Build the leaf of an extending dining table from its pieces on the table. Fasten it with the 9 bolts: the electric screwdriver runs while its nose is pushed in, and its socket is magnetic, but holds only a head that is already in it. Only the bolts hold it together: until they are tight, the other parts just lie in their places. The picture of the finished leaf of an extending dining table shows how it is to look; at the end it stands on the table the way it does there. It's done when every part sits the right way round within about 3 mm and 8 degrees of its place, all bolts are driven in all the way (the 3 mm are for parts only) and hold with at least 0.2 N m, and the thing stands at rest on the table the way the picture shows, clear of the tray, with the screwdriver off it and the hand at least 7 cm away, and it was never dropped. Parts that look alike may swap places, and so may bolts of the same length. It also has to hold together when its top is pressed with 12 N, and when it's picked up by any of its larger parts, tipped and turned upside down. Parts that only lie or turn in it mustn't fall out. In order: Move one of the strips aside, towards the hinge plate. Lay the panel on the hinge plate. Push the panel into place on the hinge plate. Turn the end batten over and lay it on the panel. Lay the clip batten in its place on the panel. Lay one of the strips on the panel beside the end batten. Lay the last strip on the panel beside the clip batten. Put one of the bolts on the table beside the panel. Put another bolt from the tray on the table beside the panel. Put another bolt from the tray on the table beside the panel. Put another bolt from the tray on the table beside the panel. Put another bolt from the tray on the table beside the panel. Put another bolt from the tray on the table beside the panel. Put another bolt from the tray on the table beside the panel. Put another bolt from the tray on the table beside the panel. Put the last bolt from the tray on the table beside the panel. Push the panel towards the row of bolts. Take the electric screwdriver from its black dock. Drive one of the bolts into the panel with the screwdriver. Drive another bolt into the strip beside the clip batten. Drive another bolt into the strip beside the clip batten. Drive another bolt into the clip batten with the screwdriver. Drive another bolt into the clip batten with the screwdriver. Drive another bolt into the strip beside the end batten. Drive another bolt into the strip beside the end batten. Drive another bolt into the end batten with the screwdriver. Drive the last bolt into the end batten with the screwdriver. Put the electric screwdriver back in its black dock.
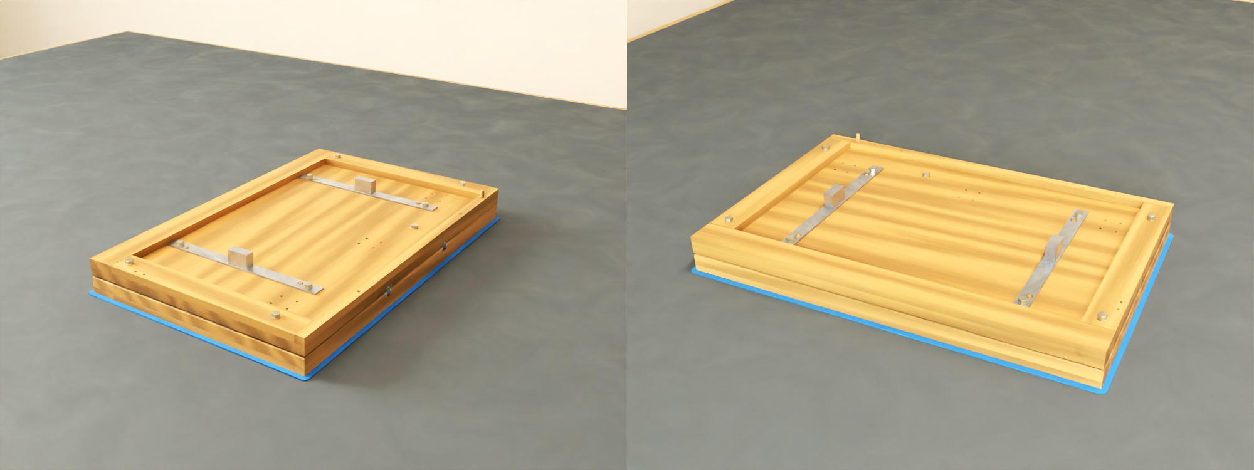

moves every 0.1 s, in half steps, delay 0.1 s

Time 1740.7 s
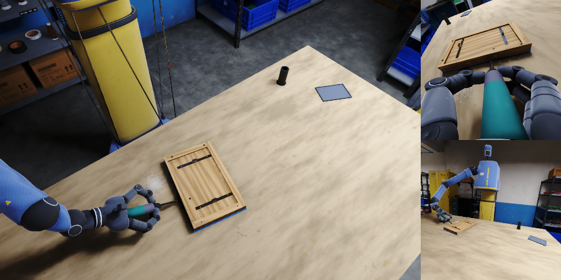C554 R457731344579546541531528409017t500480657i515520659m485519658e316620363

R498502504492494484500e513508499
R500500504494496489500
hold
R501496503
R497496501
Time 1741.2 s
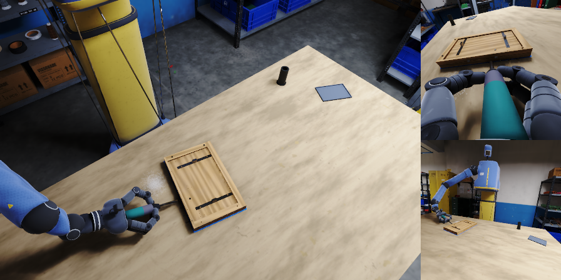C554 R456732344581540542536520409016t500480657i515520659m485519658e317621364

R491494496
R483494493
R480492490
R480492490
R486492492
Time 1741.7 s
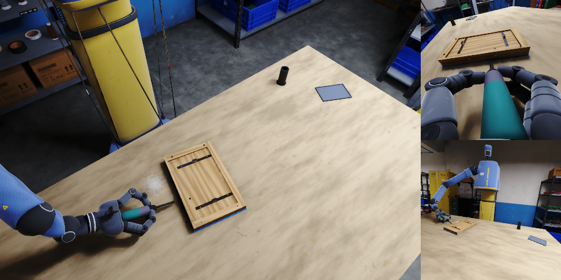C554 R453731342582540542536521409016t500480657i515520659m485519658e316620364

R491494496
hold
hold
hold
Ri500490496
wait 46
R499494502499500502500
